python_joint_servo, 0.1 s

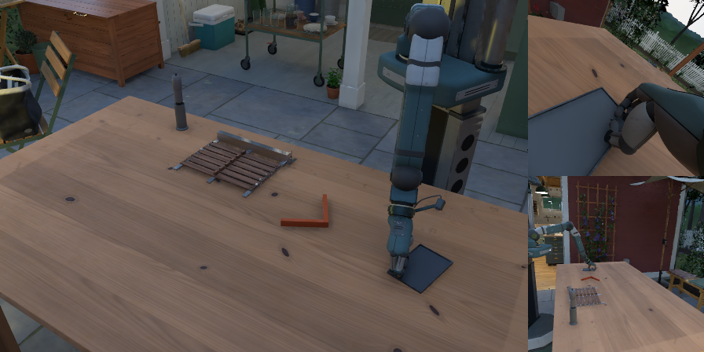R joints -43 69 92 -21 16, 492 433 -1, -6 17 -98, 86 51 3, 3, tips 18 34 106, 18 60 108, 6 43 74. Torso joints 711. Base. Camera 1239 1015 880, -43 -71 -55, -85 52 -1
arm.servo_j([-0.748, 1.207, 1.598, -0.359, 0.274])
arm.gripper.move(0.003)
arm.move_thumb(0.018, 0.034, 0.106)
arm.move_index(0.018, 0.060, 0.108)
arm.move_middle(0.006, 0.043, 0.074)
torso.move(0.711)
base.move(0.000, 0.000, 0.000)

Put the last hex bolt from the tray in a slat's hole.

arm.servo_j([-0.748, 1.211, 1.595, -0.359, 0.274])
arm.gripper.move(0.000)
arm.move_thumb(0.018, 0.038, 0.106)
arm.move_index(0.018, 0.055, 0.108)
